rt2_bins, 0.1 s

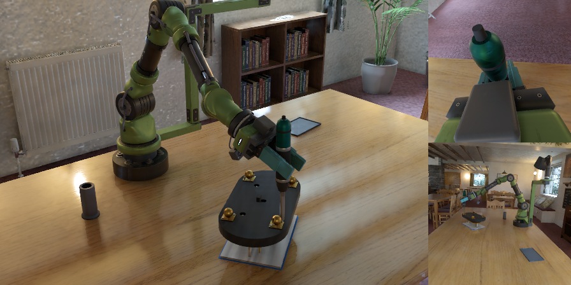R 613 40 244, 88 23 -42, 26 -97 1, 35. Camera 1268 -612 718, -74 52 -42, 58 81 -2

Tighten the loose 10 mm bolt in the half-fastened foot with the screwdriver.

0 128 128 128 128 128 128 255
